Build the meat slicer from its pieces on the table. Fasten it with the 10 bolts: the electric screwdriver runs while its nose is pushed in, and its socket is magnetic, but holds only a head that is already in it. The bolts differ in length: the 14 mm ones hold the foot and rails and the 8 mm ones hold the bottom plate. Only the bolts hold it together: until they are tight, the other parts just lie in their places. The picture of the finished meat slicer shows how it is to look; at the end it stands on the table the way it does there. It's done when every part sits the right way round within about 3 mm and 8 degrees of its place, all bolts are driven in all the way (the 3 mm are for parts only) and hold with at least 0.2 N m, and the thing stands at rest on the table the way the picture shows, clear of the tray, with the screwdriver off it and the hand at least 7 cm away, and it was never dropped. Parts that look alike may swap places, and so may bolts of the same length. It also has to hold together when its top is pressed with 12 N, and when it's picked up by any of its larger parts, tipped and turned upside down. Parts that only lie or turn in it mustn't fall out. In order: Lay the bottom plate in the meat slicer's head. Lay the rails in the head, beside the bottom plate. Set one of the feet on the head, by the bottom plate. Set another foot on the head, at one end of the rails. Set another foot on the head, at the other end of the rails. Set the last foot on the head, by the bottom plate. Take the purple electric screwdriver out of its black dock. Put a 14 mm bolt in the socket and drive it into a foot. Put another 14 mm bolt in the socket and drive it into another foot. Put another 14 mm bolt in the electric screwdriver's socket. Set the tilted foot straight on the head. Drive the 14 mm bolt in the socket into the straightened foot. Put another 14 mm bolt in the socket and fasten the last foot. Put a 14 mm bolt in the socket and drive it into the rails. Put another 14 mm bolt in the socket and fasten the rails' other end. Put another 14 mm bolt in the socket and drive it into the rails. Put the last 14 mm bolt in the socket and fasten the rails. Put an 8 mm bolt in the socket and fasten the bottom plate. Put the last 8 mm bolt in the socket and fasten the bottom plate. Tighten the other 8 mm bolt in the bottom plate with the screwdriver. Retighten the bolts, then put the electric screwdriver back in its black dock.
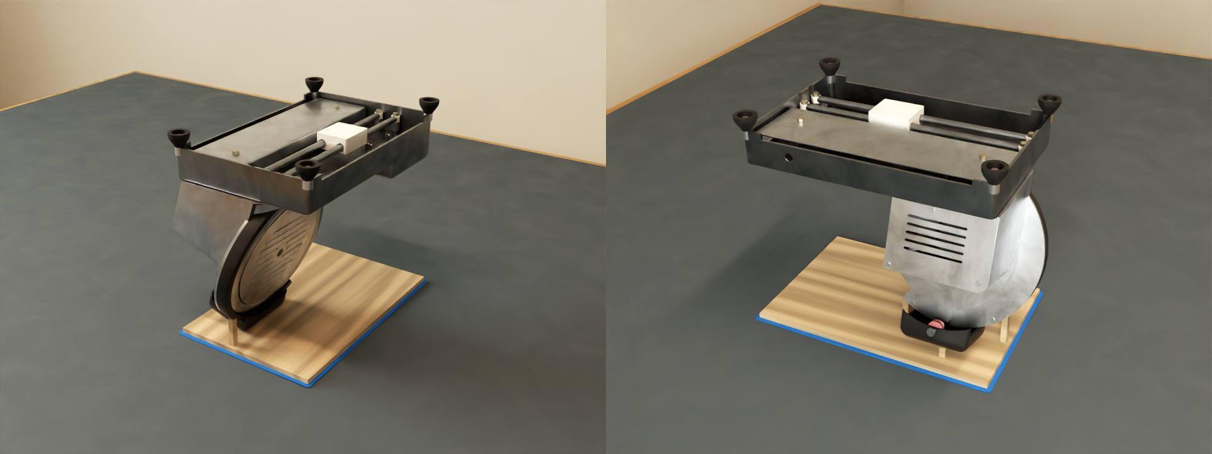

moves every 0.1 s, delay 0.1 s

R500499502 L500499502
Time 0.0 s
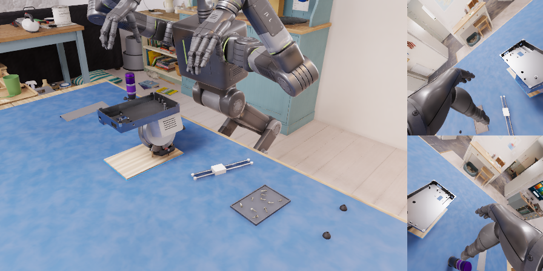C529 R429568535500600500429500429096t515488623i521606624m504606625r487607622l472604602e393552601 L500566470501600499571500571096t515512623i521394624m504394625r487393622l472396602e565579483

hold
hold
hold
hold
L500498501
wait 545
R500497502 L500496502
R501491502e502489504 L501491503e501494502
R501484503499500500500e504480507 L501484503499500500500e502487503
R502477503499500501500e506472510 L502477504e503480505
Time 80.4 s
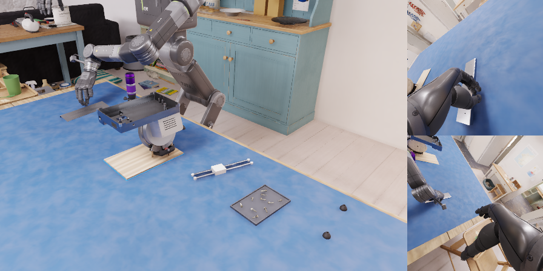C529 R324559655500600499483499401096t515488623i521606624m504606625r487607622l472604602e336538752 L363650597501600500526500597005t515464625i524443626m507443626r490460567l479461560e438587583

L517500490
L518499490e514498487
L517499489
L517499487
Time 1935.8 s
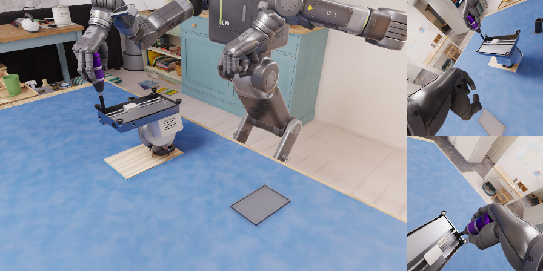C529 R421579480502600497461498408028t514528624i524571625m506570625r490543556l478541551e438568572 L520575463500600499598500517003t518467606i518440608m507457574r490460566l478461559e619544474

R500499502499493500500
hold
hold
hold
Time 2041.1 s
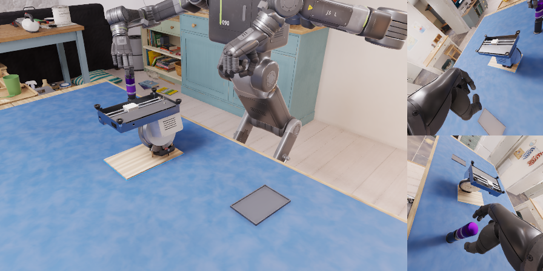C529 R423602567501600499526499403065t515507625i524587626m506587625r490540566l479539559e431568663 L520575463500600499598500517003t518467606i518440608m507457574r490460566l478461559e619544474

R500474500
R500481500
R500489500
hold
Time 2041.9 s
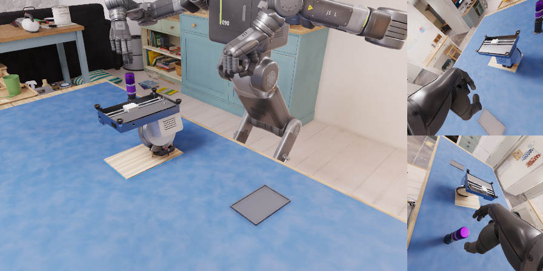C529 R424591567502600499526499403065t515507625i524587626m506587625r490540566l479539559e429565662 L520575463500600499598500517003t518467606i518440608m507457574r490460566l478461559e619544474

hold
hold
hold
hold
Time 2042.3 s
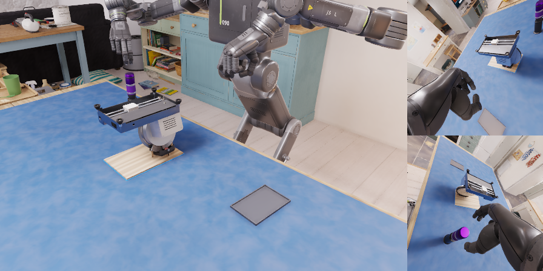C529 R424591567502600499526499403065t515507625i524587626m506587625r490540566l479539559e429565662 L520575463500600499598500517003t518467606i518440608m507457574r490460566l478461559e619544474

hold
hold
hold
hold
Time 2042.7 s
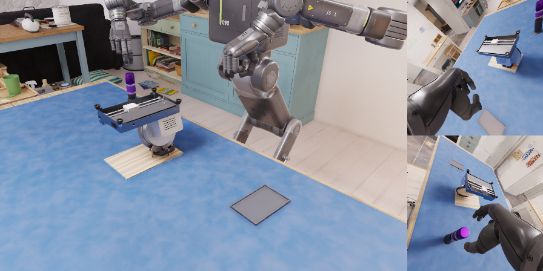C529 R424591567502600499526499403065t515507625i524587626m506587625r490540566l479539559e429565662 L520575463500600499598500517003t518467606i518440608m507457574r490460566l478461559e619544474

done
